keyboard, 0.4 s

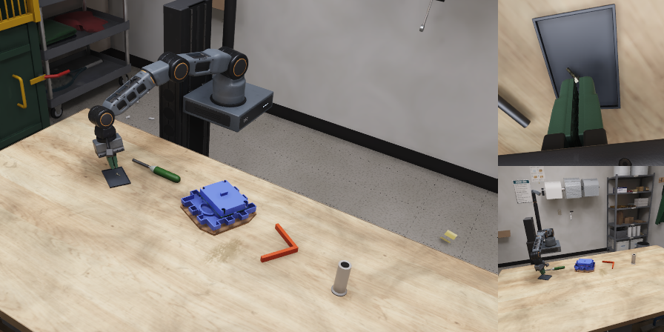R -410 1145 1690, 17 98 -7, -87 12 -47, 3. Base. Camera 1964, 4 55 83, 100 -8 0

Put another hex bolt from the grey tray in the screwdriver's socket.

> d3 r19 w21 i12 e25 l1 x3
